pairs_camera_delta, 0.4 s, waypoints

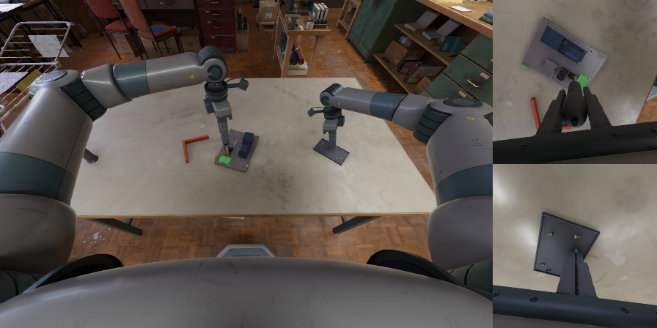R 428 -95 812, 36 67 65, 49 -73 48, 2. L -89 -121 651, 0 54 84, 36 78 -51, 34. Base. Head -1 56. Camera 646, 0 -55 -84

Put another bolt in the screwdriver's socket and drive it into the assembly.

R: position x=+0 y=+0 z=+0 grip=+3 | L: position x=+0 y=+3 z=+4 rotation rx=+0.1 ry=+0.1 rz=-0.1 grip=-10 | base forward=+0 left=+0 turn_left=+0.0 | head pan=-0.1 tilt=+0.0
